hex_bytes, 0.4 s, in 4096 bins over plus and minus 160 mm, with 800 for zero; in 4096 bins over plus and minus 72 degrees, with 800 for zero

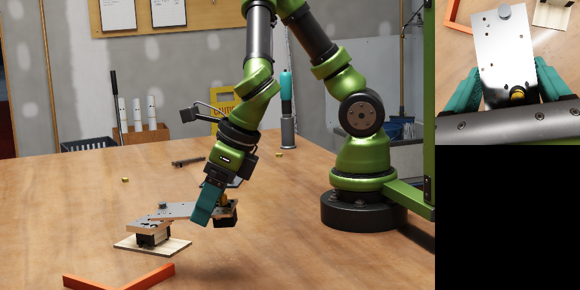R -41 340 1059, -43 90 11, 20 -3 98, 72. Camera 455, -1 22 98, 100 7 0

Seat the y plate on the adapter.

AB59F39F375882F97F57D
